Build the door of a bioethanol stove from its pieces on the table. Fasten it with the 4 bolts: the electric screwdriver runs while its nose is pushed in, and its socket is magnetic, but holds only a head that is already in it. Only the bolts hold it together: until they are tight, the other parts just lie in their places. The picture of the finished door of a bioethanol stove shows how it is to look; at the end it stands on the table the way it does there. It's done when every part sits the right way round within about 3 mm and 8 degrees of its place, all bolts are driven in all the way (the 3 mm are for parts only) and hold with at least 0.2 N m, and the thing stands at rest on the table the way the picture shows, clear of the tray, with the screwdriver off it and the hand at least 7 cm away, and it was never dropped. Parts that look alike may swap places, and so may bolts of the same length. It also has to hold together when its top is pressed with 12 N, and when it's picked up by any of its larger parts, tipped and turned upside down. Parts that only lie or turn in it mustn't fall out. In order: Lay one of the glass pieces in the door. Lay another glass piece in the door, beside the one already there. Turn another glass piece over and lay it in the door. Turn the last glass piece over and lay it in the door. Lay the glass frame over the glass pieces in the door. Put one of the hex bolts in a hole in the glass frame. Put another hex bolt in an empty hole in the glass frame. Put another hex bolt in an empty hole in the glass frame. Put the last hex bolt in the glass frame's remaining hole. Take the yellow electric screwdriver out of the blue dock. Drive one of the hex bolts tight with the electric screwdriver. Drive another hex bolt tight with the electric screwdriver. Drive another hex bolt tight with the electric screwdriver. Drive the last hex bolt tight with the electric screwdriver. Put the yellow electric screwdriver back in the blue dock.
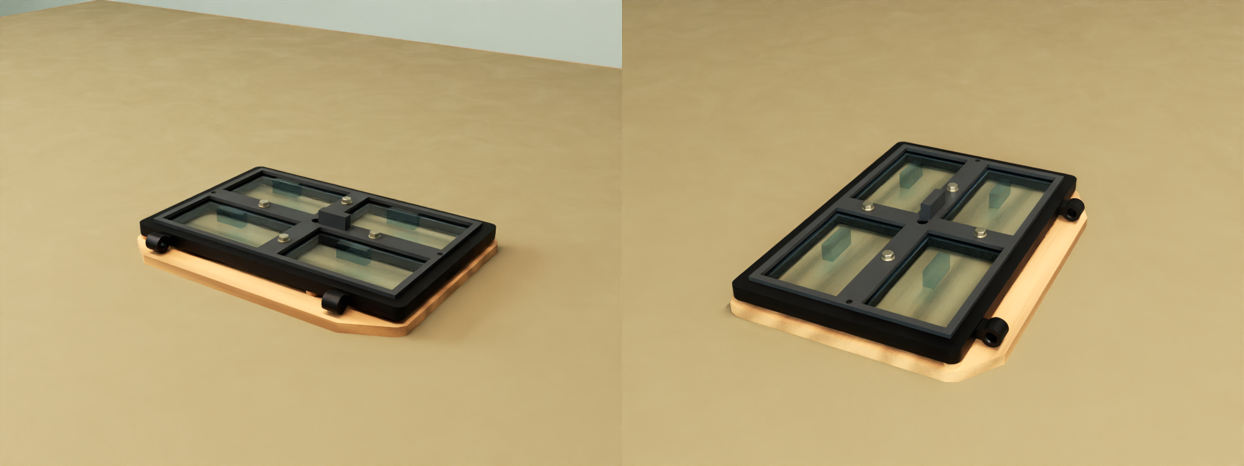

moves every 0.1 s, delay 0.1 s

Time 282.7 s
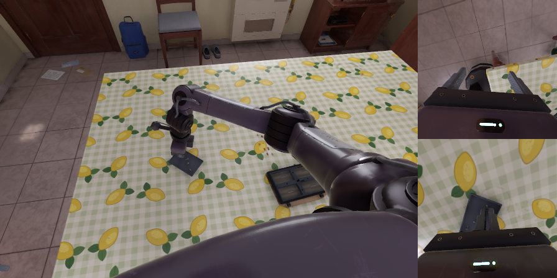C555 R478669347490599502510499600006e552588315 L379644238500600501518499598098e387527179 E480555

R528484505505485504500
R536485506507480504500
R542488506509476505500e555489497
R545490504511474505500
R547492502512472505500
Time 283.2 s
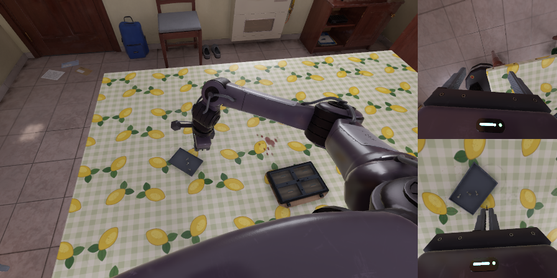C555 R498661350479597511471483594006e580584314 L379644238500600501518499598098e387527179 E480555

R546493500513472504500
R546493499514472503500
R546494497515472503500
R547494495516472503500
R546494492517473502500
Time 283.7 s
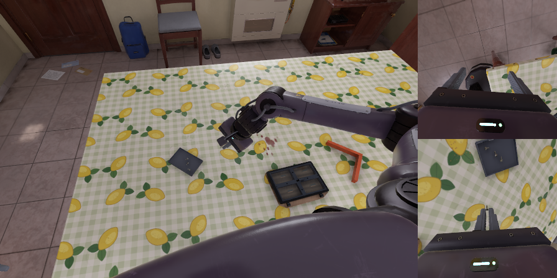C555 R523658349465591522431459559006e610572299 L379644238500600501518499598098e387527179 E480555

R545494489519473501500
R543495486520473500500
R541495483520474499500
R541497480521475499500
R541498479522475499500
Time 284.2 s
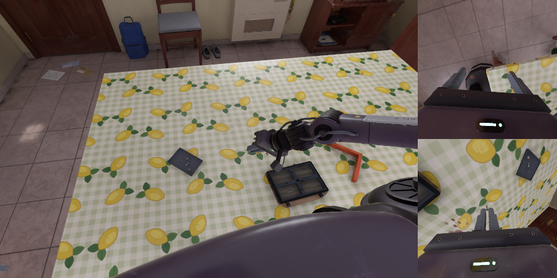C555 R546656341451581533415448501006e625551281 L379644238500600501518499598098e386528180 E480555

R541499477523476498500
R540500476523477497500
R539501474523479496500
R538502472524480496500
R537503470524481496500
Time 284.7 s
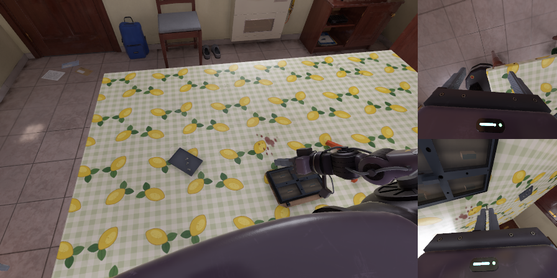C555 R568656328440568542423466446006e627538274 L379644238500600501518499598098e386528180 E480555

R534504469524482496500
R529506470522484496500
R523509474518487496500
R516512481513491497500
R510513488509495499500
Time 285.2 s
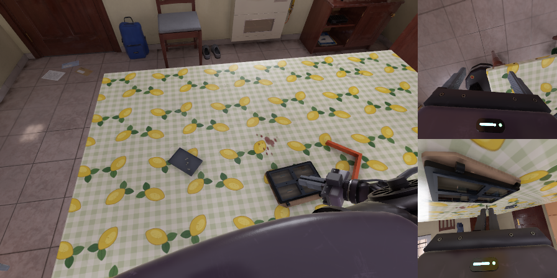C555 R583659314432556547441496420006e627544276 L379644238500600501518499598098e386528180 E480555

R505511494505498499500
R502509498
R501505499
R500502499
hold
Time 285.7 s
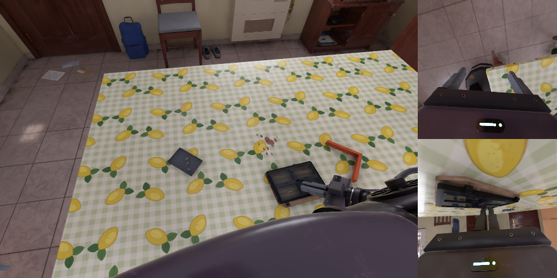C555 R584664312432555549442500418006e627550277 L379644238500600501518499598098e386528180 E480555

hold
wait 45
R501500499
R501502499
R501504498
R501503499
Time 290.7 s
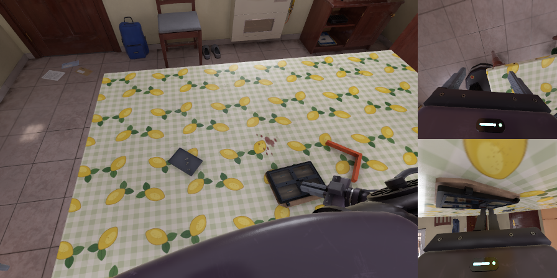C555 R584665312432555549442500419006e626551277 L379644238500600501518499598098e386528180 E480555

R501502499
R500501499
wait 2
R500500500
R501500501
R500500501
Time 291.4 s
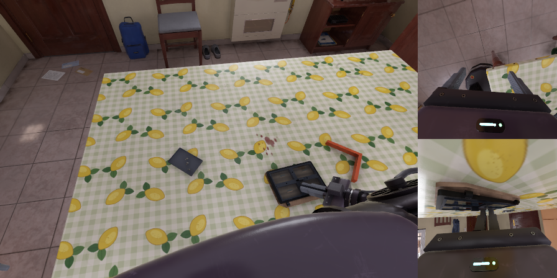C555 R585665312432555549442500419006e626552277 L379644238500600501518499598098e386528180 E480555

hold
R499500500
R499501499
hold
R501501498
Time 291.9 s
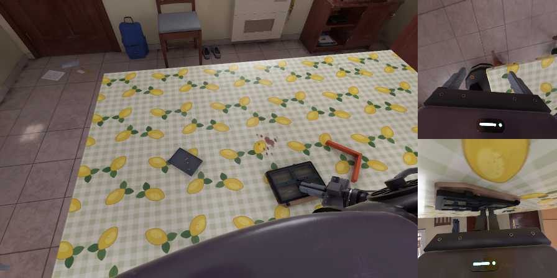C555 R584666312432555549442500419006e626552277 L379644238500600501518499598098e386528180 E480555

hold
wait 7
R499500499
hold
R499500499
R499501500
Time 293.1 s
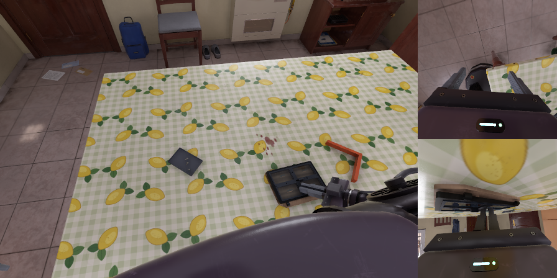C555 R584666312432555549442500419006e626552277 L379644238500600501518499598098e386528180 E480555

R500501501
R501500502
R501500502
hold
R500500500
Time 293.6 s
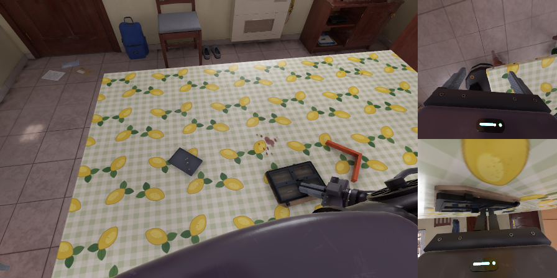C555 R584667313432555548442500418006e626553278 L379644238500600501518499598098e386528180 E480555

R499501499
R499501498501500501500
R499501499501500502500
R501501500501500503500
R502501501503500504500
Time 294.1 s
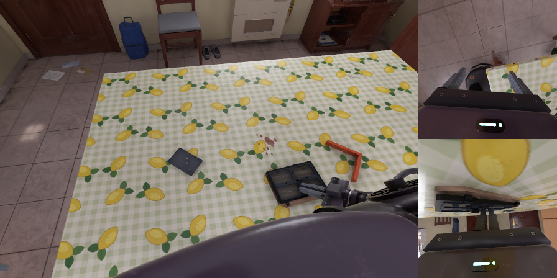C555 R584666312431553549442500419006e626555278 L379644238500600501518499598098e386528180 E480555

R502501501504500505500
R503501500505501506500
R502501500505501507500
R502501499505500506500
R502500499505500505500
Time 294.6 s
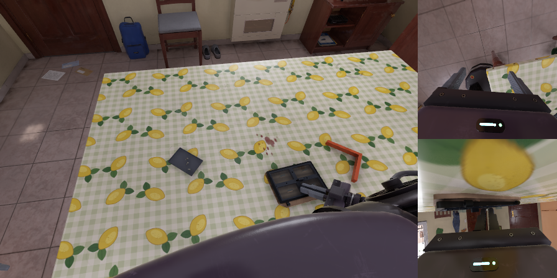C555 R585666312425540553442499419006e624566278 L379644238500600501518499598098e386528180 E480555

R501500498503500504500
hold
hold
hold
R501500499500500500500
hold
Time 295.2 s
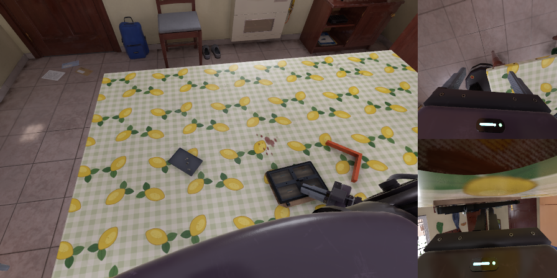C555 R585666312423535554442500418006e623570277 L379644238500600501518499598098e386528180 E480555

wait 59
R501500499500500500507
hold
hold
hold
R501499499
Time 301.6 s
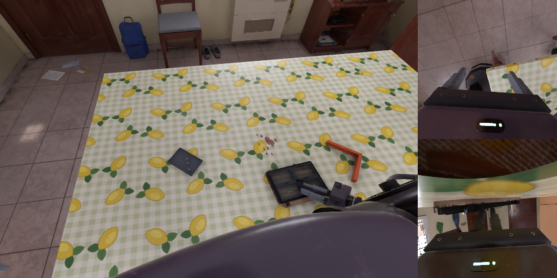C555 R585666312423534554442500418013e623570277 L379644238500600501518499598098e386528180 E480555

R500497499
R500494499
R499491500
R498488500
R494486501497501500500
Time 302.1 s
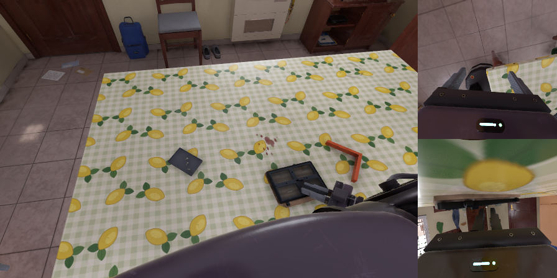C555 R585663312423535554442500418013e624566278 L379644238500600501518499598098e386528180 E480555

R488486503493502499500
R478488507488504499500
R470491509484505499500
R463492509480506498500
R458493510478508497500
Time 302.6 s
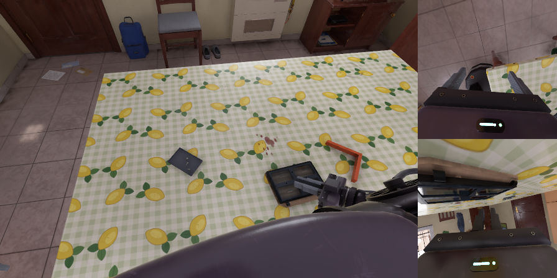C555 R574658315428547551436484425013e627547277 L379644238500600501518499598098e386528180 E480555

R456494509478509497500
R456496508478509496513
R455497509478510495500
R456499510478512495500
R456500510479513495500
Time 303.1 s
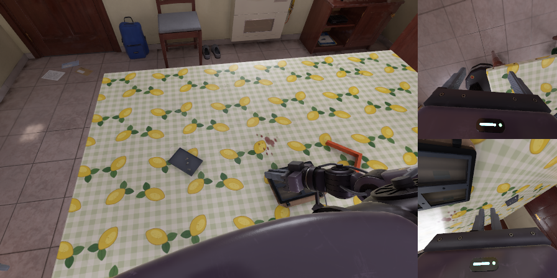C555 R549655321440570539422462450013e627544276 L379644238500600501518499598098e386528180 E480555

R456501510480513494500
R457502510481513493500
R457502511481514493500
R457503511482516492500
R457504510483516491500
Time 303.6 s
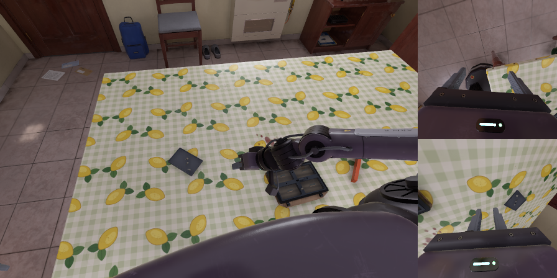C555 R524656328458588523409460487026e617568291 L379644238500600501518499598098e386528180 E480555

R456506509483516491500
R456507509484517490500
R457508509485517489500
R457509508486517489500e424510536
R461510507487516489500e427493533
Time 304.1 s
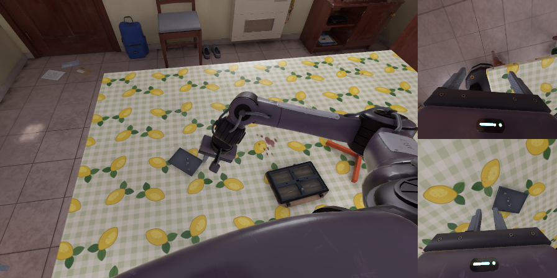C555 R500660334479598505406478527026e581585313 L379644238500600501518499598098e387527179 E480555

R465510508489515490500e431484526
R473512507492512491500e443485516
R481512505495508494500e456489508
R491510502497505497500
R498506501499502499500e488496501
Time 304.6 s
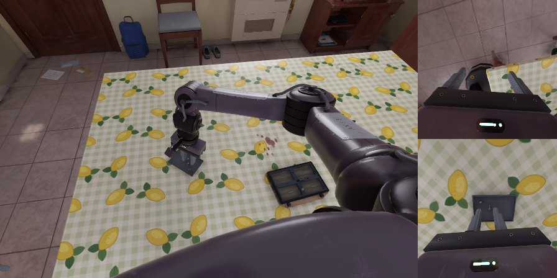C555 R484667337495600492413499549026e555579320 L380644238500600501518499598098e387527179 E480555

R501504499
hold
hold
hold
hold
hold
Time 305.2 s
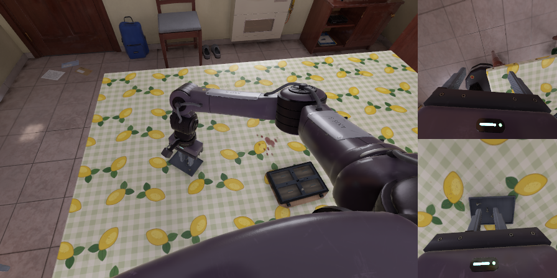C555 R484668337495600492413500550026e554579321 L379644238500600501518499598098e387528179 E480555

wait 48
R501500499500500500495
R501501499
R501502498e497496502
R501503498
R500504499500501500500e496497501
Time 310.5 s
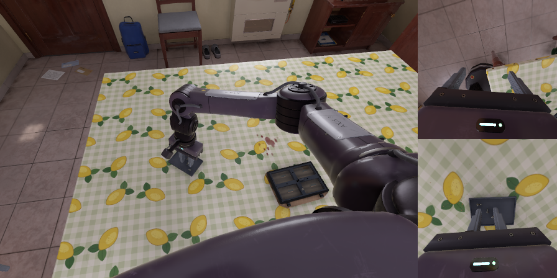C555 R484669337495600492413500550021e553578321 L379644238500600501518499598098e387527179 E480555

R500505498500501500495
R500504499
R501505499500500500497
R501504499
R501503499
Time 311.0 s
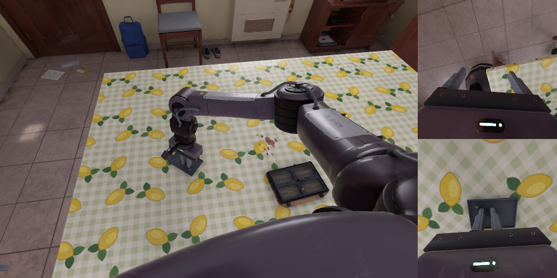C555 R483672337496600492414500550013e552578321 L379644238500600501518499598098e387527179 E480555

R501502500
hold
hold
R501500499500500500496
hold
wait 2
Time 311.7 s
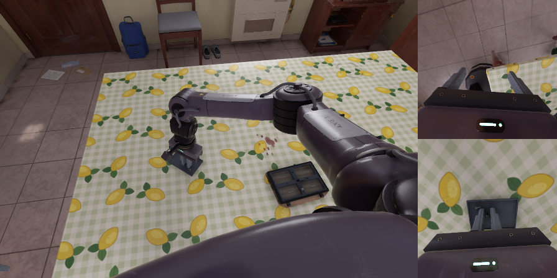C555 R483673337496600492414500550008e552578321 L379644238500600501518499598098e387527179 E480555

R502500499500500501497
hold
hold
hold
hold
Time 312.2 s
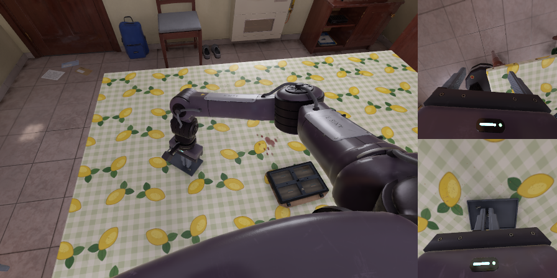C555 R483673337495600492414500550006e553578321 L379644238500600501518499598098e387527179 E480555

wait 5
R501500500
hold
R503499500
R506499499
R508499498
R509499497
R507499498
R504500499500500500507
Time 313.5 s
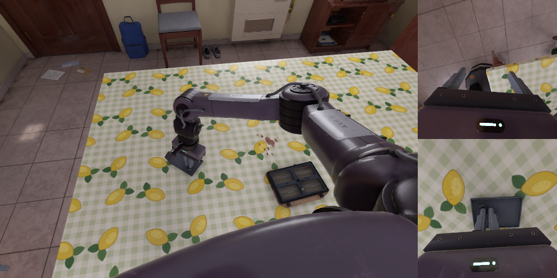C555 R486672336495600492414500550006e556578321 L379644238500600501518499598098e387527179 E480555

hold
hold
hold
hold
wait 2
R501498499
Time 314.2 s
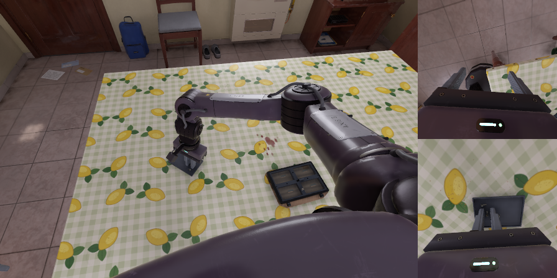C555 R487673336495600492414500550013e556578321 L379644238500600501518499598098e387527179 E480555

R501496499500500500513
R501493500
R501492501
R502492501
R502493501
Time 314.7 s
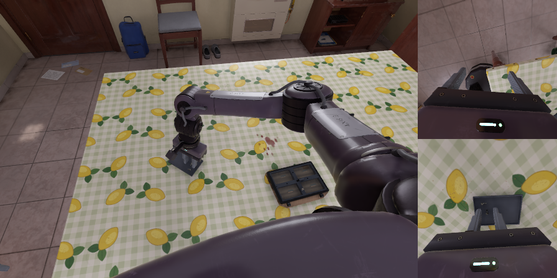C555 R487669336495600492414500550026e557577321 L379644238500600501518499598098e387527179 E480555

R502495501
hold
R501499499
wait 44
R501499499500500500495
R501500500
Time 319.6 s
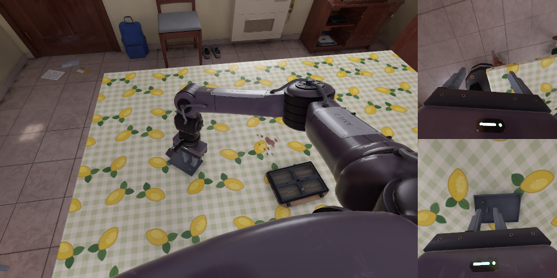C555 R487668337495600492414500550026e557576322 L379644238500600501518499598098e387527179 E480555

R502501501500499500500
R503502502500499500495
R503503503501498500495
R503503503501498500495
R503502503500498500500
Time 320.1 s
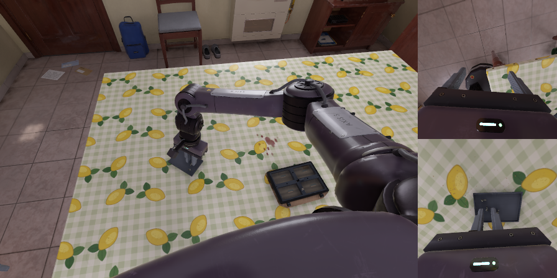C555 R488670338496600492412500548013e557577322 L379644238500600501518499598098e387527179 E480555

R503502502
R502503502500499501500
R502504501
R503504500
R502504499
